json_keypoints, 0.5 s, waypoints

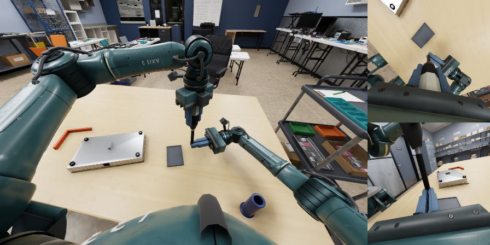R 444 31 112, -42 91 0, 91 42 0, 4. L 441 38 247, 0 -1 -100, 75 -66 0, 33. Base. Head 10 41. Camera 113 15 519, 74 13 -66, 17 -98 0
{"right": {"points": [494.3, -77.6, 112.3, 433.3, 26.4, 112.0, 454.9, 36.3, 112.0]}, "left": {"points": [441.5, 38.9, 367.3, 461.2, 20.7, 247.4, 421.5, 55.7, 247.2]}, "base": [0.0, 0.0, 0.000], "head": [0.174, 0.715]}

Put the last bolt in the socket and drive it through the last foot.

{"right": {"points": [494.2, -77.1, 113.3, 432.2, 26.4, 114.1, 454.7, 36.9, 114.1]}, "left": {"points": [441.1, 38.9, 363.4, 448.1, 31.8, 243.4, 433.2, 45.1, 243.5]}, "base": [0.0, -0.1, 0.000], "head": [0.171, 0.715]}
